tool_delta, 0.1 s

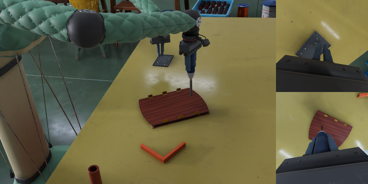R 173 667 1226, 1 100 -2, -62 -1 -79, 36. L 60 824 1688, -2 99 -12, -98 -5 -19, 10. Camera 1655, -5 54 84, 100 9 0

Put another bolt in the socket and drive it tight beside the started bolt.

R532519517499501514464 L486499505505489495500
